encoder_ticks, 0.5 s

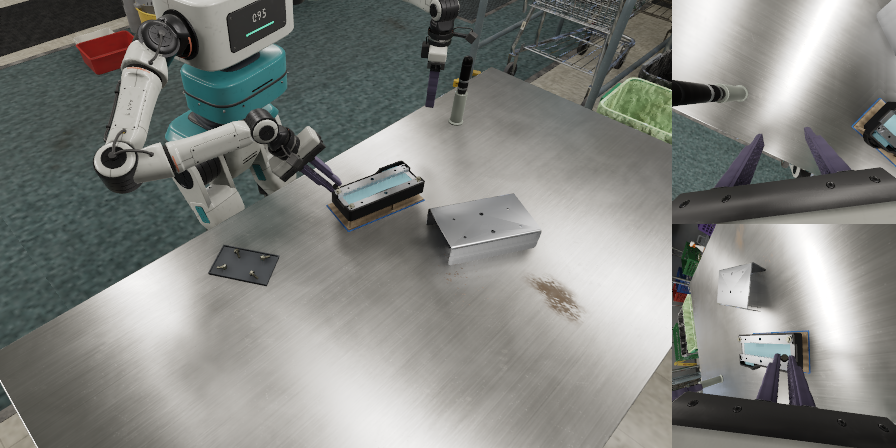R joints 48 56 -62 125 -118 58 -80, 447 -100 891, 37 51 -78, -47 -62 -63, 13. L joints 71 65 -67 99 83 -96 57, 456 375 915, 0 0 -100, 43 -90 0, 74. Torso joints 361. Base. Camera 1042 -913 1745, -41 58 -70, 81 59 1
2598,2683,1348,3472,703,2706,1141,13,2852,2788,1283,3170,2993,956,2698,74,361,0,0,2048

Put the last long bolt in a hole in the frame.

2748,2388,1212,3338,572,2845,929,7,2816,2798,1309,3024,2968,987,3050,79,361,0,0,2048
